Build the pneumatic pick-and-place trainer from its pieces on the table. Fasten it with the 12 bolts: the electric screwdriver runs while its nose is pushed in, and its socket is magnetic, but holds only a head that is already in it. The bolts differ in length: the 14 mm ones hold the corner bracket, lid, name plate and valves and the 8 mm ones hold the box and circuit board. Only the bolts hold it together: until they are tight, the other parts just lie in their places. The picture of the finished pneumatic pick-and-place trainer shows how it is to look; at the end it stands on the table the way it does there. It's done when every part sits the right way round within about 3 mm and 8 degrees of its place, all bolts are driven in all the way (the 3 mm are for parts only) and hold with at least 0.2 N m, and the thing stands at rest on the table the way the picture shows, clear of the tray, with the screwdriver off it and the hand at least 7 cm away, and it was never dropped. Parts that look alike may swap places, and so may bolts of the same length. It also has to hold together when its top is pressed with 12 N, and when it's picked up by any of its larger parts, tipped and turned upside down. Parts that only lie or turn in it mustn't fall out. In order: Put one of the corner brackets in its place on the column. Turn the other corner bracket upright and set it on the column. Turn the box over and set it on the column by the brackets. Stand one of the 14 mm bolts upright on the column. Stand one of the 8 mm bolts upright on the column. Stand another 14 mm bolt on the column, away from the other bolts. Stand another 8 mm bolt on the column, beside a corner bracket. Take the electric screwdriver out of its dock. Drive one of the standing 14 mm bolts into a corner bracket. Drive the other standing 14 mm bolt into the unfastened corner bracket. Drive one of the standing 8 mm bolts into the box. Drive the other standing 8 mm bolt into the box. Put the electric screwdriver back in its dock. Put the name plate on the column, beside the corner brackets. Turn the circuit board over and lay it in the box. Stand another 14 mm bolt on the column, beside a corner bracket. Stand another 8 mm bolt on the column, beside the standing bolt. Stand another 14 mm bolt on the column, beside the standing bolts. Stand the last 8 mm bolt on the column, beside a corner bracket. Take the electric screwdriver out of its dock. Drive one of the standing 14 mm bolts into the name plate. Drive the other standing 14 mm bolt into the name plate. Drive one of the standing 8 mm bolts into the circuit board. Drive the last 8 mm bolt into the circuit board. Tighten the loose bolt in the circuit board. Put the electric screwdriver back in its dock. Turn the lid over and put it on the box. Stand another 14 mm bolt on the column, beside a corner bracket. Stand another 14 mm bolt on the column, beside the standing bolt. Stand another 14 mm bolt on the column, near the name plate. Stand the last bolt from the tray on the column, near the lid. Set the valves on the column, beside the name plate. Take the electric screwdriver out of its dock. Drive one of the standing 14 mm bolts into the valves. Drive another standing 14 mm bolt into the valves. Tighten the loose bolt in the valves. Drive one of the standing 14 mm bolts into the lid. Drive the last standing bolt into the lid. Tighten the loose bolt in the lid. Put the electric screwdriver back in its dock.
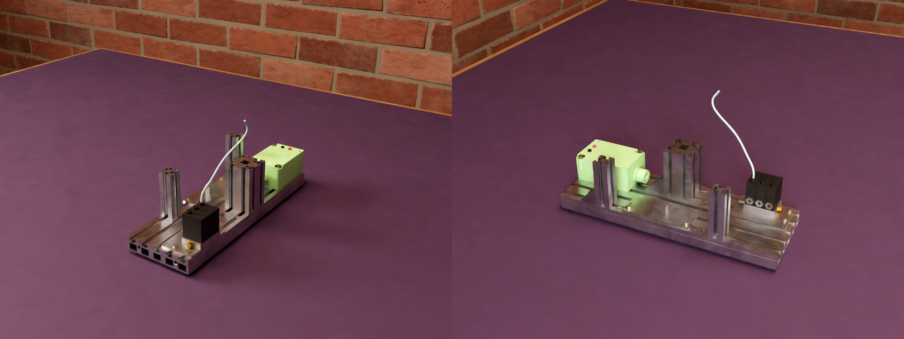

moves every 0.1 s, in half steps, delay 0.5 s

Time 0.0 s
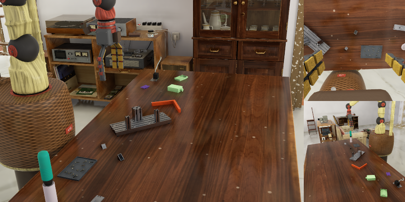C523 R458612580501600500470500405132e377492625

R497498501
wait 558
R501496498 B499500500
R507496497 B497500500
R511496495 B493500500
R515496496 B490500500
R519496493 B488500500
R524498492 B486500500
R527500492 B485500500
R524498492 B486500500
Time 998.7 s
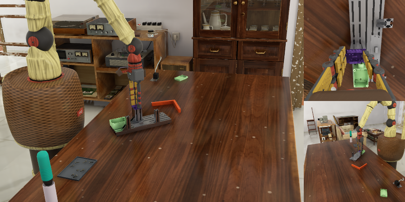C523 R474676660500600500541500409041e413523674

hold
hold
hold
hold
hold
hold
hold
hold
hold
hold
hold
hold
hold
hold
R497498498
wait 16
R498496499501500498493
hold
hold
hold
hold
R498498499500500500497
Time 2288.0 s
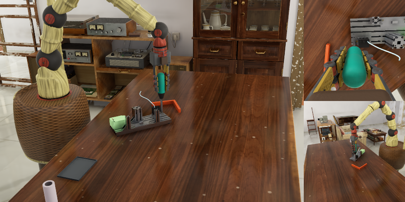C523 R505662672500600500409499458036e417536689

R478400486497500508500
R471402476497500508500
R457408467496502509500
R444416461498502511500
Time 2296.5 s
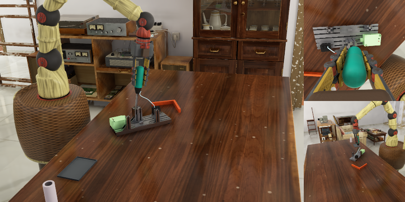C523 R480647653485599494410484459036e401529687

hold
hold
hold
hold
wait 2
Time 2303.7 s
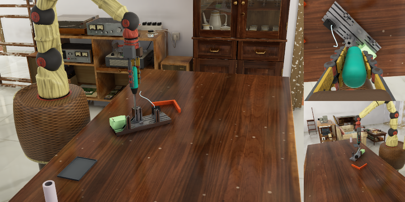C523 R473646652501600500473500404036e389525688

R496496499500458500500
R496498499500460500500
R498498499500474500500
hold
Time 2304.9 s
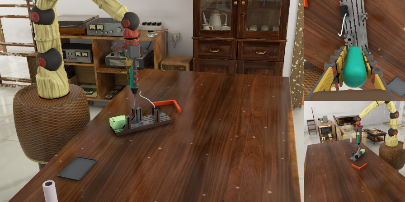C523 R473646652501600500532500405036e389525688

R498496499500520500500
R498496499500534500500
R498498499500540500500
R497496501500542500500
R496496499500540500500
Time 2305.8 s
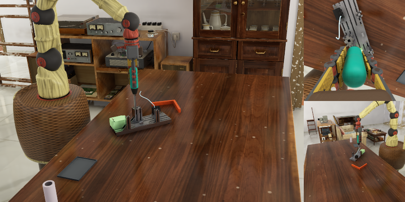C523 R473646652501600500501500400036e389525688

R497498501500540500500
R497498501500540500500
R497498501500542500500
R498498499500540500500
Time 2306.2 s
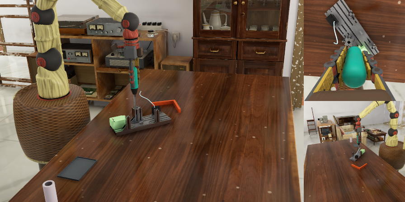C523 R473647652501600500475500403036e389525688

R498498499500540500500
R498498499500540500500
R497498501500542500500
R496496499500540500500
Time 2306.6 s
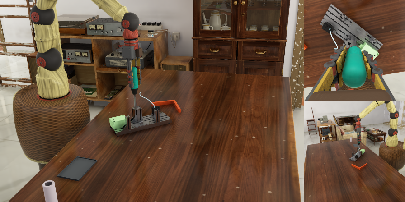C523 R474647652501600500445500416036e389525688

R496496499500540500500
R498496499500540500500
R498498499500536500500
hold
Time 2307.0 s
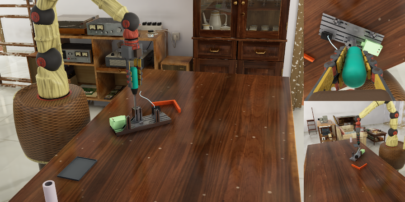C523 R474647651500600500423500436036e390525688

R497496501500506500500
hold
hold
hold
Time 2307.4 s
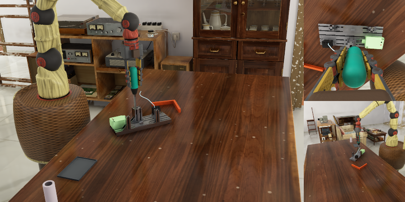C523 R474647651500600500410500456036e389525688

hold
Re504512498
hold
hold
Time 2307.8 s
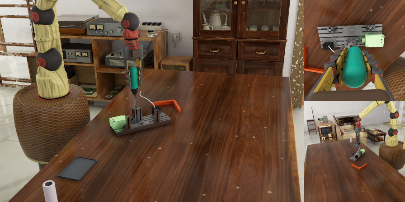C523 R474647651500600500409500458036e389525688

hold
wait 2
R498490499
R498480499
R498468499
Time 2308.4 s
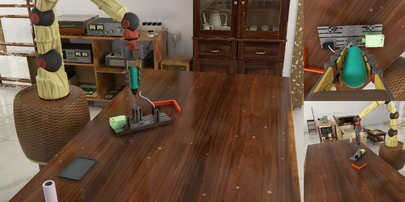C523 R474647651500600500409500458036e389526688

R498460499
R498456499
R497456501
R508448506
R527436513
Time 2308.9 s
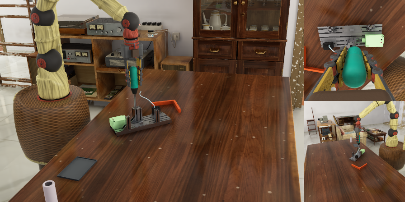C523 R474644651500600500409500458036e388526688

R551436524
R572458536
R586492545
R591524548
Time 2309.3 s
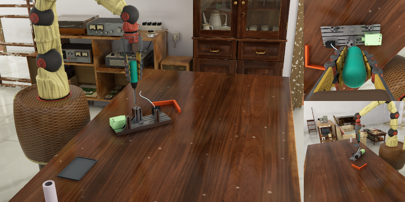C523 R474636651500600500409500458036e385525690

R584550546
R573566541
R556572532
R539570521
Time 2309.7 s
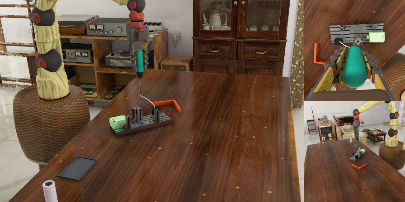C523 R488627658499600499409499458036e393526690

R521556512
R507540504
R500524500
R498518499
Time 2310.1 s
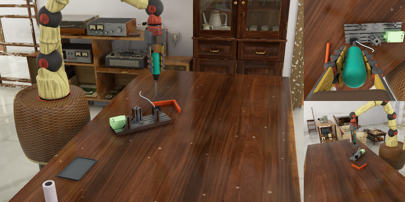C523 R503639666499600499409499458036e408532689

R497522498
R496530499
R496526499
R496510499
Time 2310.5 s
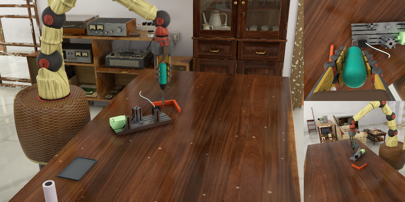C523 R508650668500600500409500458036e414536689

hold
hold
hold
hold
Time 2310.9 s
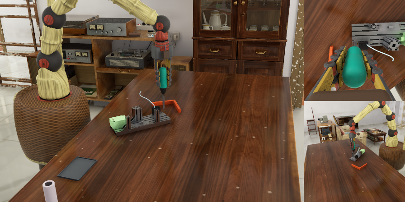C523 R508657669500600500409499458036e416537688

hold
hold
hold
hold
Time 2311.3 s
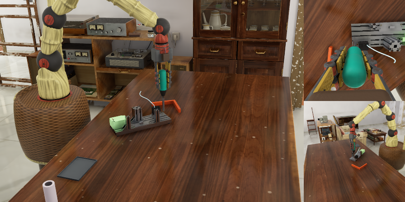C523 R507657669500600500409500458036e416537688

hold
hold
hold
hold
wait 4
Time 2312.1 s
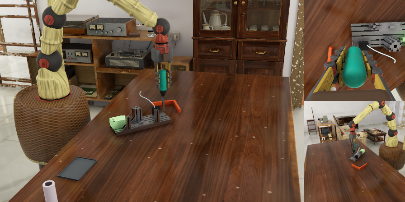C523 R508657668500600500409500458036e416537688

hold
hold
hold
hold
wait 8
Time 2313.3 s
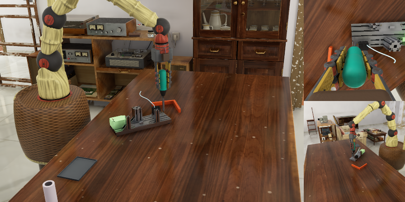C523 R508657668500600500409500458036e416537688

hold
hold
hold
hold
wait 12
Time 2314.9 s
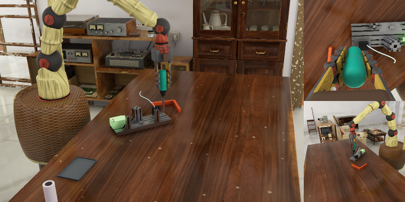C523 R508657668500600500409500458036e416537688

hold
hold
hold
hold
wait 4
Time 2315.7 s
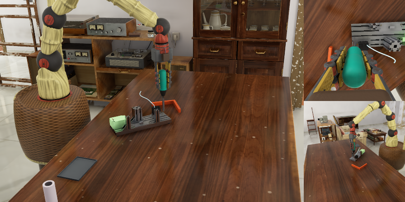C523 R508657668500600500409500458036e416537688

hold
hold
hold
hold
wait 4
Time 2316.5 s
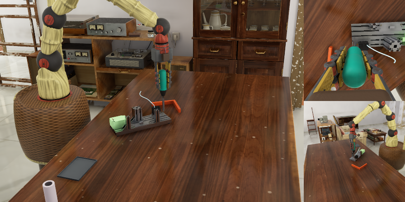C523 R508657668500600500409500458036e416537688

hold
hold
hold
hold
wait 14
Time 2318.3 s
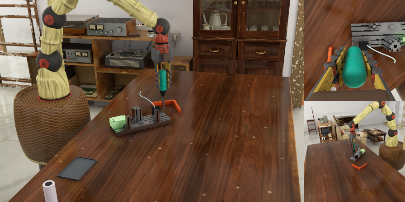C523 R508657668500600500409500458036e416537688

hold
hold
hold
hold
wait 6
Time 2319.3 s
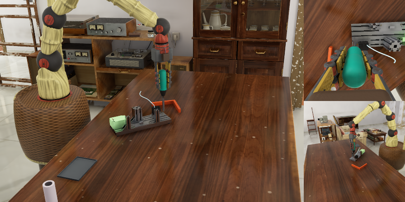C523 R508657668500600500409500458036e416537688

hold
hold
hold
hold
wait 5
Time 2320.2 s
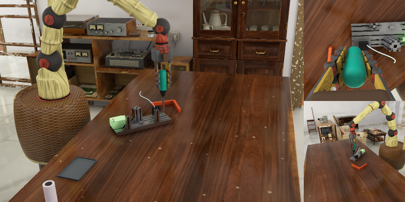C523 R508657668500600500409500458036e416537688

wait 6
R498498496
R496500495
R495502497
hold
R496498499
R497500498
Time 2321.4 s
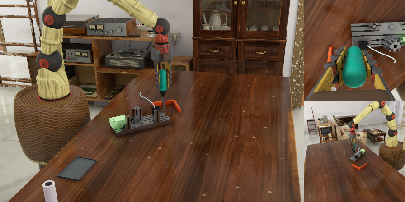C523 R508657668500600500409500458036e416537688

R497502498
R498502496
R497500498
R498498499
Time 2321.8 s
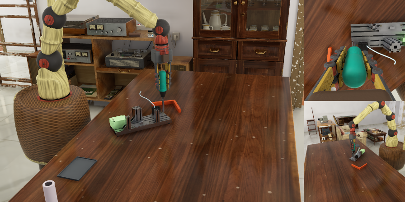C523 R507658668500600500409500458036e416538688

R498498499
hold
R497500498
hold
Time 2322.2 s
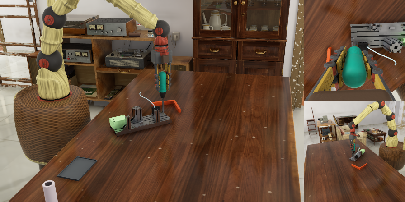C523 R507660668500600500409500458036e417538688

R497498498
R498494499
hold
hold
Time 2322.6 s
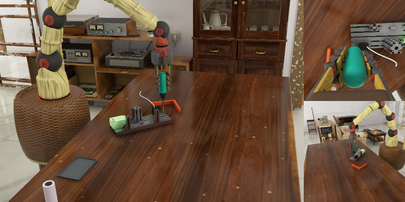C523 R507660668500600500409500458036e417538688

hold
hold
hold
hold
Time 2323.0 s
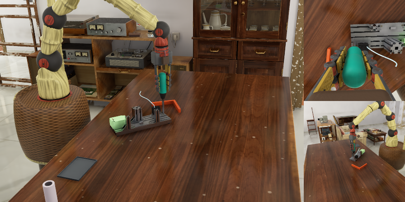C523 R507660668500600500409500458036e417538687

hold
hold
hold
hold
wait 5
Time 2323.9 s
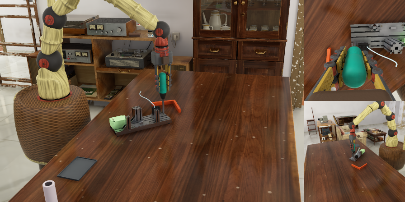C523 R507660668500600500409500458036e417538687

hold
hold
hold
hold
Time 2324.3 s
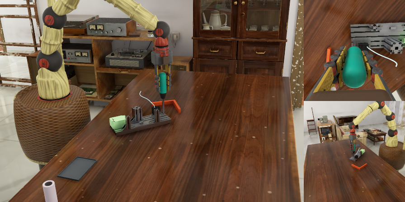C523 R507660668500600500409500458036e417538687

hold
hold
hold
hold
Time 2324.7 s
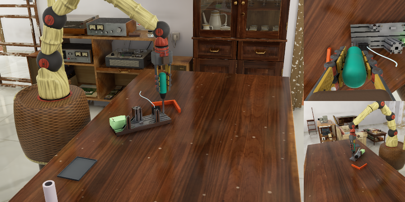C523 R507660668500600500409500458036e417538687

hold
hold
hold
hold
hold
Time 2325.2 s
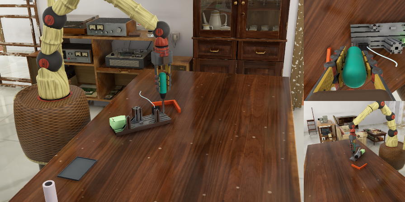C523 R507660668500600500409500458036e417538687

hold
hold
hold
hold
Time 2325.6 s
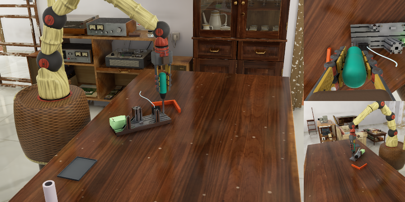C523 R507660668500600500409500458036e417538687

hold
hold
hold
hold
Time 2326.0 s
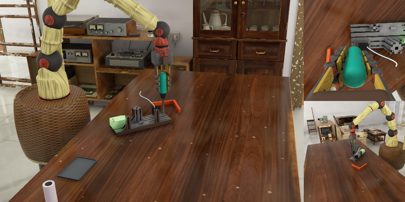C523 R507660668500600500409500458036e417538688

hold
hold
hold
hold
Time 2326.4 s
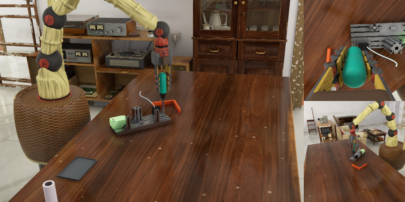C523 R507660668500600500409500458036e417538687

hold
hold
hold
hold
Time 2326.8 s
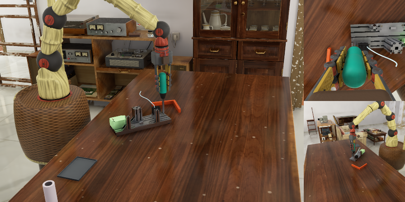C523 R507660668500600500409500458036e417538687

R496496499
R496496502
hold
R498498499
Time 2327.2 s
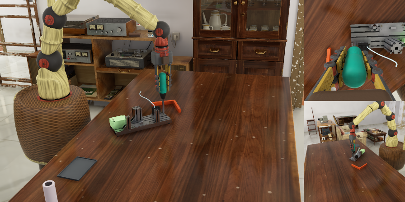C523 R507660668500600500409500458036e417538687

R498498499
hold
hold
R494496501
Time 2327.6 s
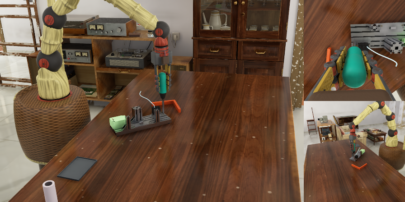C523 R507661668500600499409500458036e417538688

hold
R496496499
R495496497
hold
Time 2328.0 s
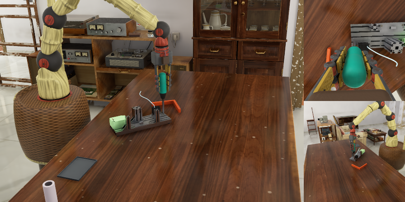C523 R507661668500600499409500458036e417538688

R498496496
hold
hold
R497496501
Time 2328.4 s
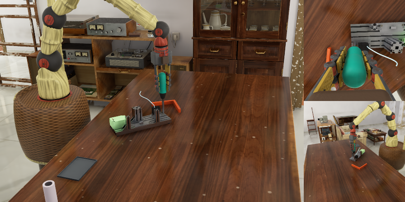C523 R507661668500600499409500458036e417538688

hold
hold
hold
hold
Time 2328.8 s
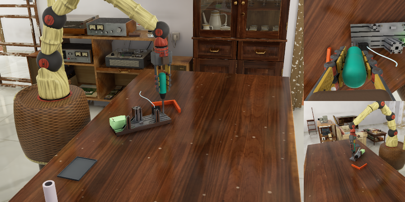C523 R507661668500600500409500458036e417538688

hold
hold
hold
hold
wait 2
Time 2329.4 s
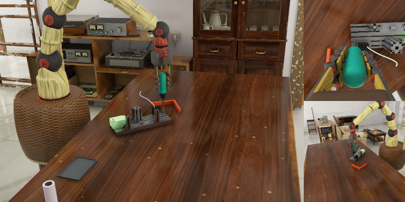C523 R507661668500600500409500458036e417538688

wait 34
R498498499
R498502499
R498506499
R496508499
hold
R497506498
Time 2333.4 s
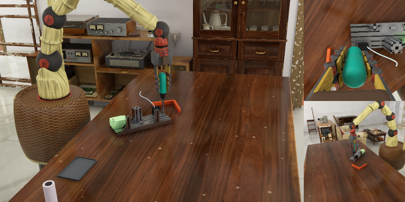C523 R507661668500600500409500458036e417538688

R498506499
R498508499
R496508499
hold
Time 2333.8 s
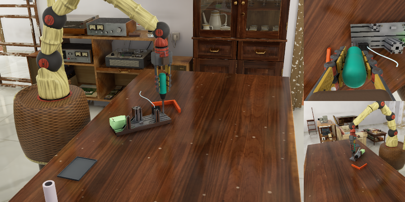C523 R507661668500600499409500458036e417539688

R496508499
hold
hold
hold
